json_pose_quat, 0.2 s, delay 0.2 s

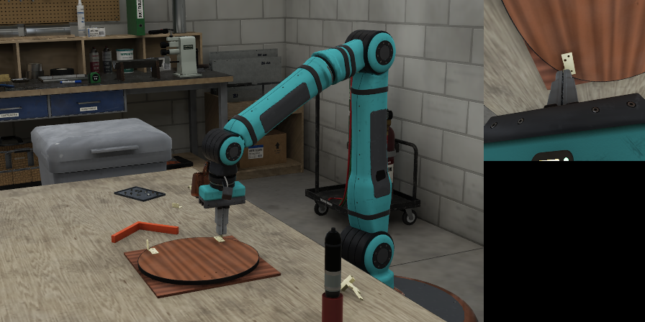R 558 82 46, 0 -10 -100, 100 -2 0, 0. Camera 1220 1724 644, -39 -89 -23, -91 41 -2
{"arm": {"position": [0.558, 0.082, 0.046], "rotation": [0.037, 0.712, 0.700, -0.034], "gripper": 0.000}}

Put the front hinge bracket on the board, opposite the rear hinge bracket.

{"arm": {"position": [0.558, 0.082, 0.041], "rotation": [0.037, 0.713, 0.699, -0.035]}}
